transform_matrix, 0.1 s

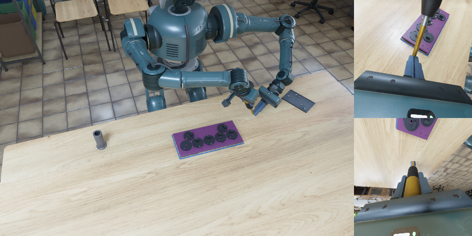R 436 176 225, -16 48 -86, -88 -47 -9, 30. L 406 263 87, 26 -71 -66, -94 -34 0, 1. Base. Camera 1074 -352 1031, -61 20 -77, 31 95 1
right matrix: 0.446 -0.880 -0.165 0.436 -0.744 -0.467 0.478 0.176 -0.497 -0.091 -0.863 0.225; gripper: 0.030
left matrix: 0.228 -0.940 0.256 0.406 -0.620 -0.343 -0.706 0.263 0.751 0.002 -0.661 0.087; gripper: 0.001
base: 0.000 0.000 0.000

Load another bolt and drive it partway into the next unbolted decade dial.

right matrix: 0.446 -0.879 -0.166 0.436 -0.745 -0.468 0.475 0.176 -0.495 -0.088 -0.864 0.226; gripper: 0.000
left matrix: 0.229 -0.939 0.257 0.406 -0.619 -0.344 -0.706 0.263 0.751 0.003 -0.661 0.086; gripper: 0.015
